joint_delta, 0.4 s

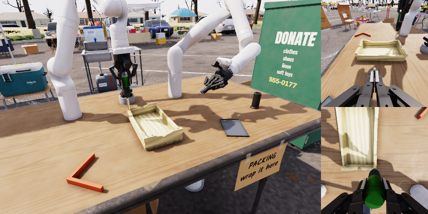R joints 111 25 80 113 -29 66 -19, 263 -50 219, -2 2 -100, 0 -100 -2, 33. L joints -57 50 -35 109 -31 62 138, 420 303 163, 1 -88 -48, -100 -1 -1, 2. Camera 1073 -218 460, -83 35 -43, 41 91 -4

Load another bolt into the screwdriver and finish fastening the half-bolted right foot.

R496504495506496495503468 L500500500500500500500498
